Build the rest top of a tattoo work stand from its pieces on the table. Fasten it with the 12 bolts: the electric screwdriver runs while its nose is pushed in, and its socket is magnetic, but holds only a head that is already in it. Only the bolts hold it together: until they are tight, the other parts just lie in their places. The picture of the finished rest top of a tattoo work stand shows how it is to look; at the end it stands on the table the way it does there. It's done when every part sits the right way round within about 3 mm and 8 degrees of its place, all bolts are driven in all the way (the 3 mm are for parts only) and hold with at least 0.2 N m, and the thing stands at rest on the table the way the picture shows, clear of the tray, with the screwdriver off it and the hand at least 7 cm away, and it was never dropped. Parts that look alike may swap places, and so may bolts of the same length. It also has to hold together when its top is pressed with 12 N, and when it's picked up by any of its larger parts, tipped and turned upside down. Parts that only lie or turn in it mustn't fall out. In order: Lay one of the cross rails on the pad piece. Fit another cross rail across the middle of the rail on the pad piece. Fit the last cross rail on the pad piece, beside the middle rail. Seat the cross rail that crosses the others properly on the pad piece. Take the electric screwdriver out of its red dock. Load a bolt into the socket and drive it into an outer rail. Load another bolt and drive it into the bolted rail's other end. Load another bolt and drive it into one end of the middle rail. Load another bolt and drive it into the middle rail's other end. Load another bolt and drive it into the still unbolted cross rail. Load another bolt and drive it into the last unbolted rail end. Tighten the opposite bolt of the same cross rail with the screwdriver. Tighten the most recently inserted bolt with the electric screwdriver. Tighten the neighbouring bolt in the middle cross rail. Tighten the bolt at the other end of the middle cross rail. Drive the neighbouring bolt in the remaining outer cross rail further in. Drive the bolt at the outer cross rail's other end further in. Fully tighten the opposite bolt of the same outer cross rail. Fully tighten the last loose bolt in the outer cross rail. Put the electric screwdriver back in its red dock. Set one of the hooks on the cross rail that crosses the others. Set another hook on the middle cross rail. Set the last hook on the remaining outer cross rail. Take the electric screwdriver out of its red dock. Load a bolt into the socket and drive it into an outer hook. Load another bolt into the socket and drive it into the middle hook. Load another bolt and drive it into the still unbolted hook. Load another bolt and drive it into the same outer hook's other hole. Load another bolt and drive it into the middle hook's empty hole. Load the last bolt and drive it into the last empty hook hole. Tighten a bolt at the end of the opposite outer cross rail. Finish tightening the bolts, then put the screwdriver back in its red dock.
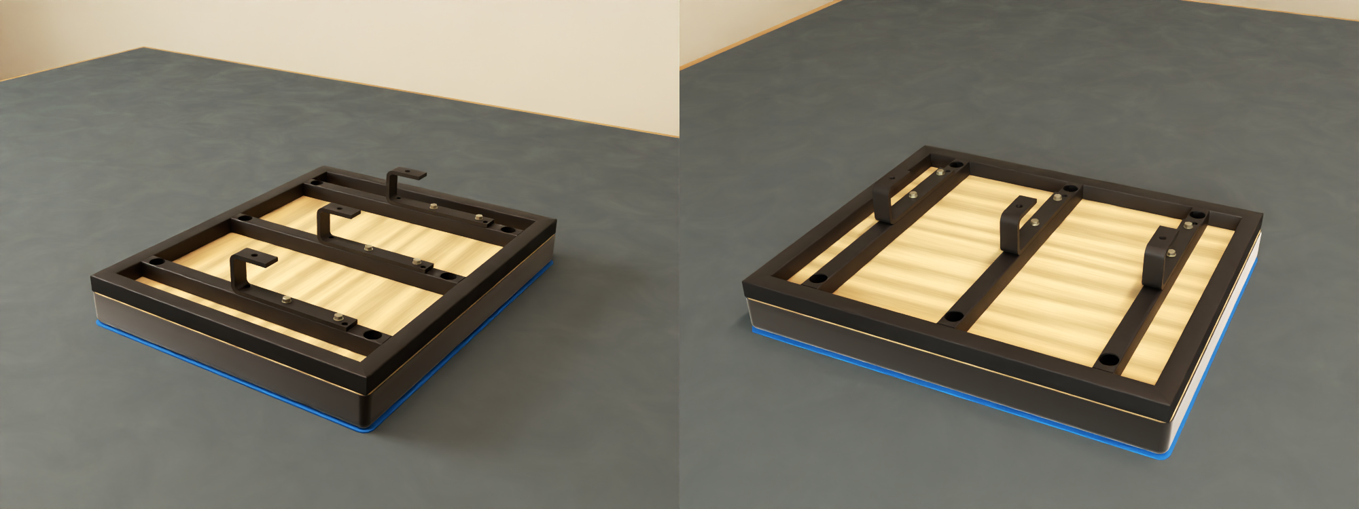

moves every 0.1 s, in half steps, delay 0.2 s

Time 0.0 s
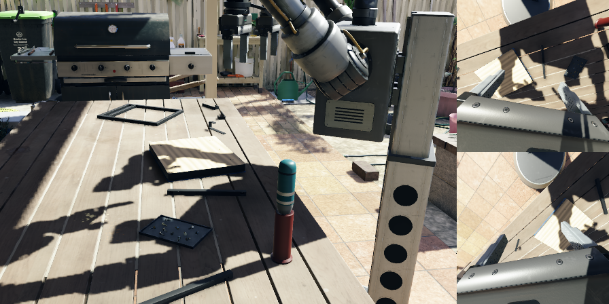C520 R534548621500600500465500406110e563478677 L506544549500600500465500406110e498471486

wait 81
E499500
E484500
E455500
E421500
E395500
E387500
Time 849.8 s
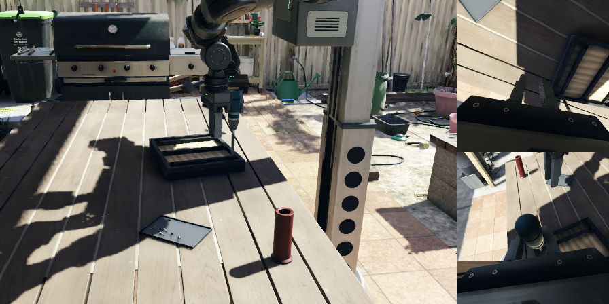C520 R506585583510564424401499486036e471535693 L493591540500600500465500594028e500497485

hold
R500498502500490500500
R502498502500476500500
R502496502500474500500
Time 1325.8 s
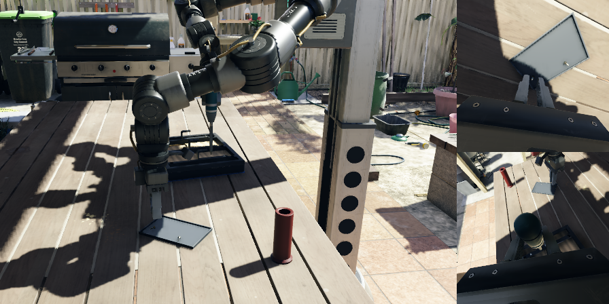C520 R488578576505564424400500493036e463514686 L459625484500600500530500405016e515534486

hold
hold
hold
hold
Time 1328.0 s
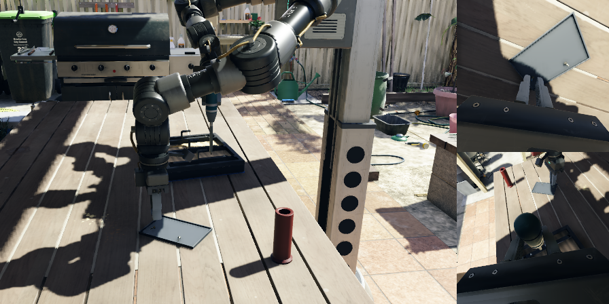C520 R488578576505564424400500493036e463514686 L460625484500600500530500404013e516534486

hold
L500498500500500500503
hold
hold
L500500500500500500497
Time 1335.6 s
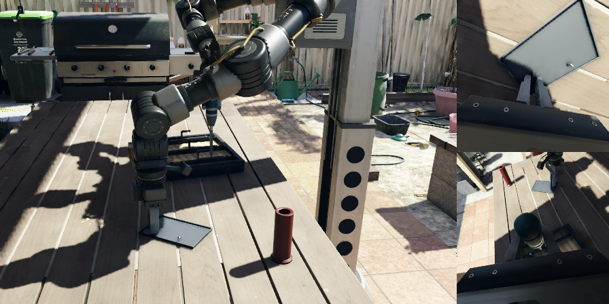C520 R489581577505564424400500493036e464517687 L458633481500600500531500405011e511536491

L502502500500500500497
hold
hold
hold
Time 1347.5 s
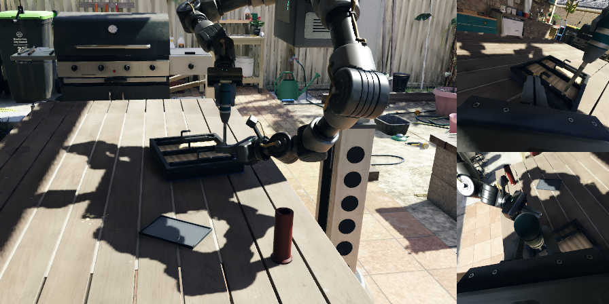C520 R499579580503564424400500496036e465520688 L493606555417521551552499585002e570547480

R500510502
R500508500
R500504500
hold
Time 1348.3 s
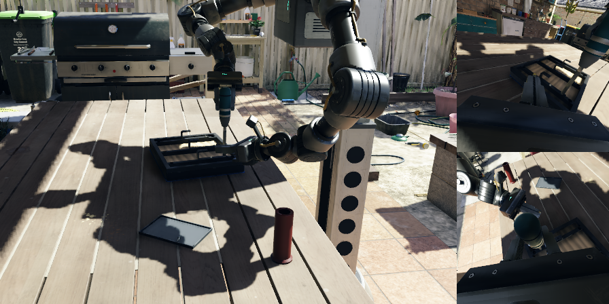C520 R499583580503564424400500496036e466523689 L493606555417521551552499585002e570547480

hold
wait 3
R500500500500502500500
R500502500
R500506500
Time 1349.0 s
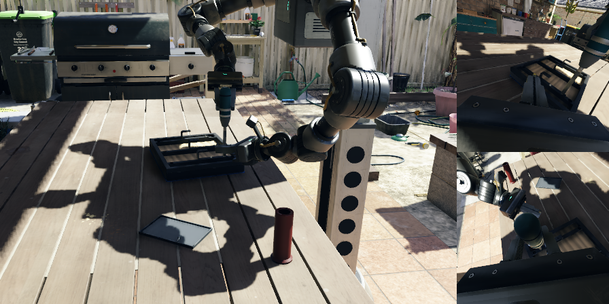C520 R499583580503564423400500496036e466523689 L493606555417521551552499585002e570547480

R500510502
R500512500500502500500
R500512500
hold
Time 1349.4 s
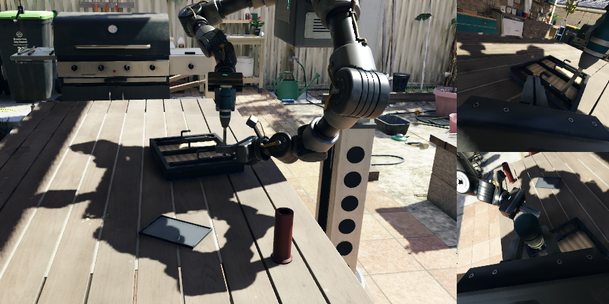C520 R499583580502564423400499497036e467524689 L494606555417521551552499585002e570547480

hold
R500498500500500500500
hold
hold
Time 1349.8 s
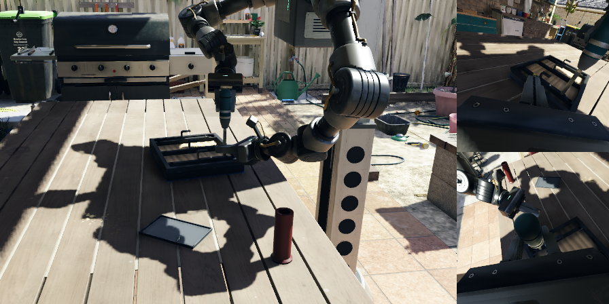C520 R499584580502564423400499497036e467525689 L494606555417521551552499585002e570547480

hold
hold
hold
R500498500
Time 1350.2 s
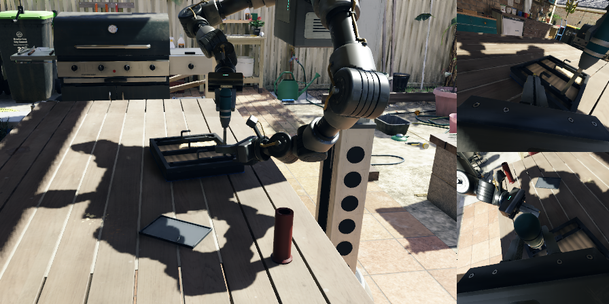C520 R499583580502564423400499497036e467524689 L494606555417521551552499585002e570547480

R500484500
R500478500
R500478500
hold
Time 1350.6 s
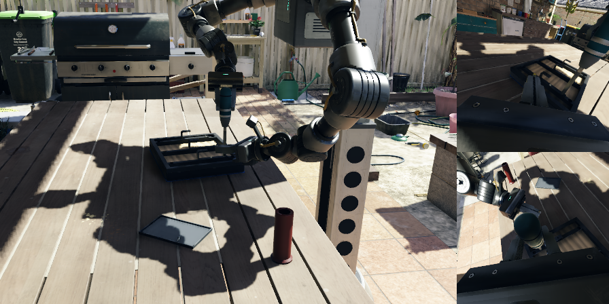C520 R499581580502564423400499497036e466523689 L493606555417521551552499585002e570547480

hold
hold
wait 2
R500498500
hold
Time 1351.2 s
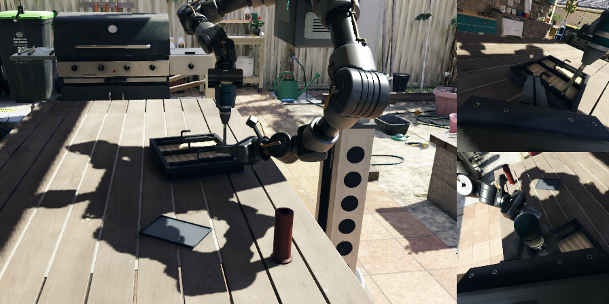C520 R499580580502564423400499497036e466522688 L493606555417521551552499585002e570547480

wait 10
R500496502
R500492502
R500482500
R500470500
R499454494
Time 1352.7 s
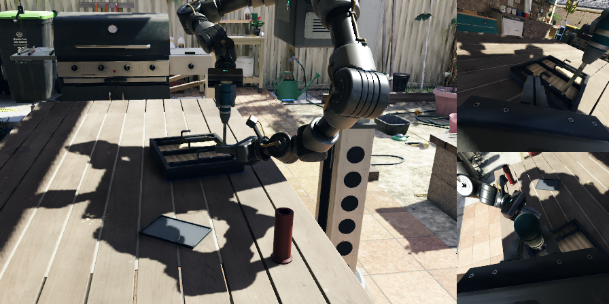C520 R499579580502564423400499497036e465521688 L493606555417521551552499585002e570547480

R501442486
R499436466
R497436446500498500500
R493444426e492438422
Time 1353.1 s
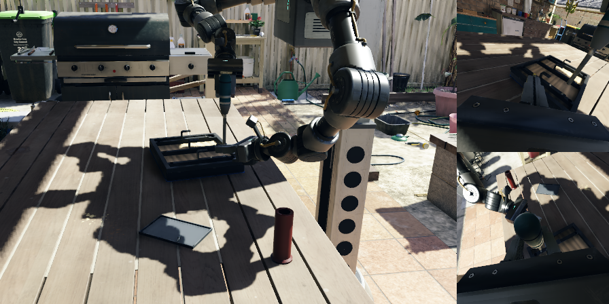C520 R499570578502564423400499497036e463515686 L493606555417521551552499585002e570547480

R491454414500496500500
R491466412
R492476416498496500500
R493488430
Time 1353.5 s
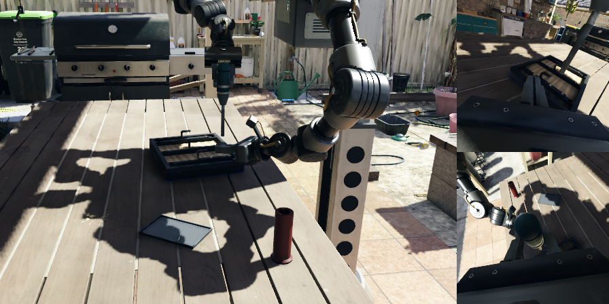C520 R497561564504565424400500495036e462503672 L493606555417521551552499585002e570547480

R495498448
R497506468500500500500
R499508486
R500506498
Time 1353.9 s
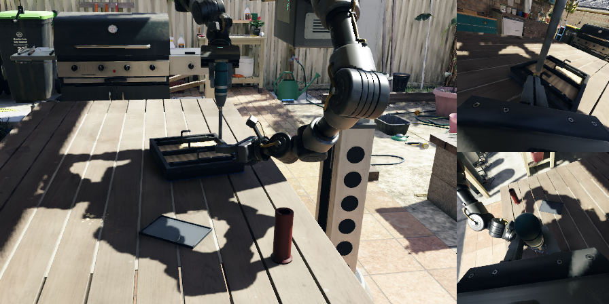C520 R496559550505564424400500493036e464502658 L493606555417521551552499585002e570547480

R500502502
hold
hold
hold
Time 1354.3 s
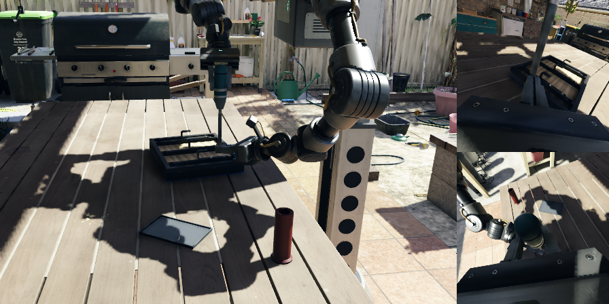C520 R496561549505564424400500493036e464502658 L493606555417521551552499585002e570547480

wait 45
R498500504
R497502508
R493506511
R491506513
R491508513
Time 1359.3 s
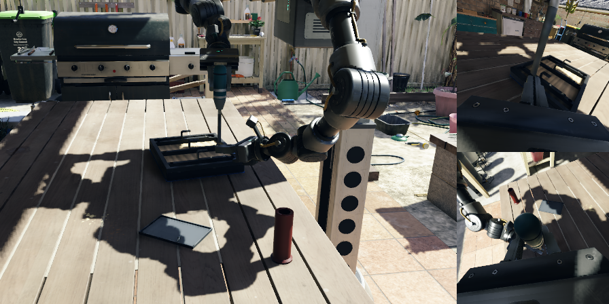C520 R495561550505564424400500493036e464503659 L493606555417521551552499585002e570547480

R497508508
R500508502
R500506500
R500506500 L500498500500500502500
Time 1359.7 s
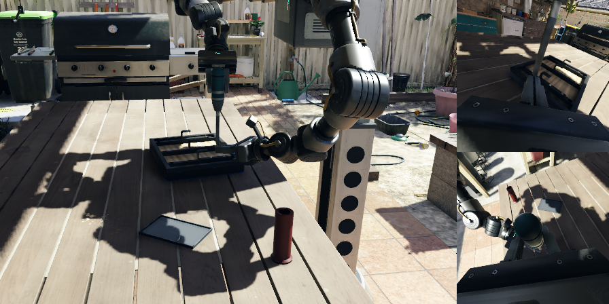C520 R494563552505564424400500493036e464504661 L493606555417521551552499585002e570547480

R500508502 L500496502502500504500
R500508502 L500496502503500508500
R500508502 L500496502505500510500
R500508500 L498496500507500511500
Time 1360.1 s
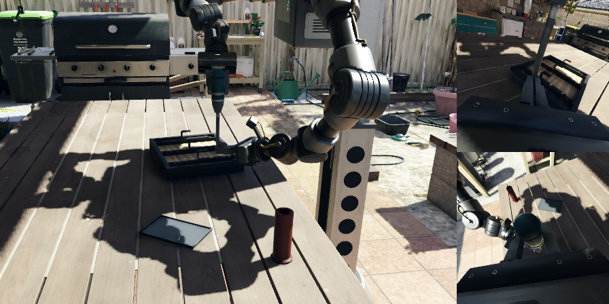C520 R494564552505564424400500493036e464505661 L494607555417520551552499585002e570548480

R500510500 L498494502509500513500
R502510500e502502498 L498496500510500515500
R502508502 L500496502508500515500
L500494502507500513500
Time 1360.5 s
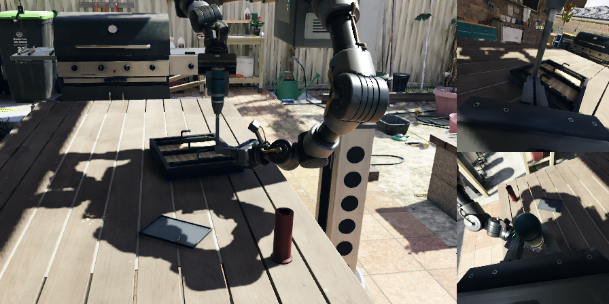C520 R494565552505564424400500493036e464506661 L493607555415510552552500585002e571551483

L500494502507500509500
R502504502 L498496502505500506500
R500502502 L498496500
R500500500
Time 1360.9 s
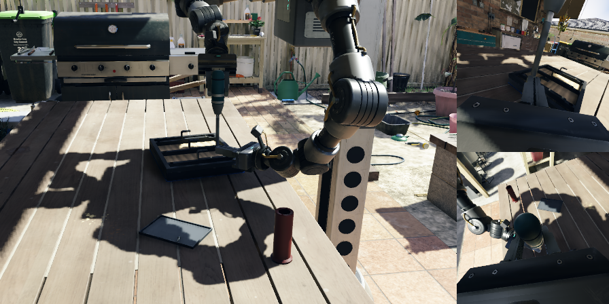C520 R494565552505564423400500493036e464506661 L493607555415503553553500585001e572554486

R502498500
hold
hold
hold
